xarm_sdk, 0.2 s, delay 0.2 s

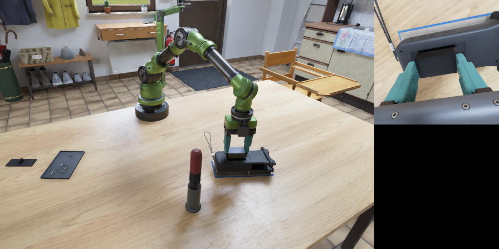R 449 -300 97, 1 1 -100, 94 35 2, 60. Camera 453 -982 584, -22 83 -52, 96 28 3
arm.set_servo_cartesian([448.6, -299.7, 96.9, 179.1, -0.2, 110.6])
arm.set_gripper_position(542)

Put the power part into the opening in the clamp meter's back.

arm.set_servo_cartesian([448.7, -296.9, 92.4, 177.5, 5.1, 110.5])
arm.set_gripper_position(452)
